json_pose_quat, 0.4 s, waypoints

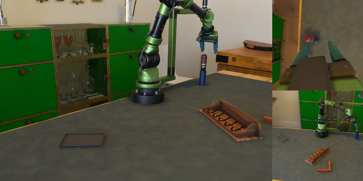R 82 422 231, -16 48 -86, 97 23 -6, 68. Camera 920 -933 443, -71 65 -29, 68 74 0
{"arm": {"position": [0.082, 0.422, 0.231], "rotation": [0.221, -0.604, -0.753, -0.140], "gripper": 0.068}}

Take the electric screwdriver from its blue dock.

{"arm": {"position": [0.045, 0.423, 0.186], "rotation": [0.163, -0.556, -0.807, -0.110]}}
